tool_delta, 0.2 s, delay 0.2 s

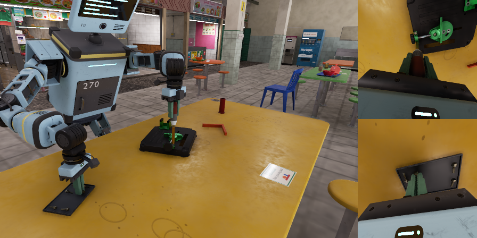R -335 514 640, 0 100 0, -19 0 -98, 4. L -15 323 931, 0 100 0, 62 0 79, 30. Base. Camera 529, 1 35 94, 100 -3 0

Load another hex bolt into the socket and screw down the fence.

R500500494500500500496 L500499503500500500471 B500500500
